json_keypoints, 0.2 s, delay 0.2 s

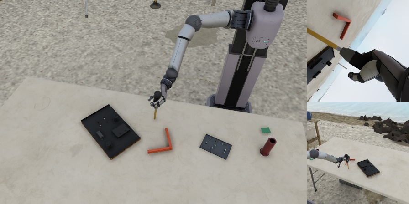R 597 -551 165, 54 -78 -31, 82 57 1, 31, tips 12 17 104, 18 61 105, 4 61 105, -10 62 102. Base. Camera 1401 -355 1125, -64 -15 -76, -21 98 -1
{"arm": {"points": [532.1, -457.4, 202.3, 575.7, -565.6, 164.3, 618.2, -536.5, 165.0], "thumb": [12.3, 17.0, 104.2], "index": [17.6, 61.1, 104.9], "middle": [3.9, 61.1, 104.7], "ring": [-10.4, 61.7, 102.0]}, "base": [0.0, 0.0, 0.000]}

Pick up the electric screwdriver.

{"arm": {"points": [537.9, -459.2, 186.9, 582.8, -570.7, 161.9, 625.7, -541.3, 161.8], "thumb": [12.5, 17.1, 104.2], "index": [17.5, 60.9, 104.9], "middle": [3.9, 61.3, 104.8], "ring": [-10.4, 61.8, 102.0]}, "base": [-0.1, -0.1, 0.000]}
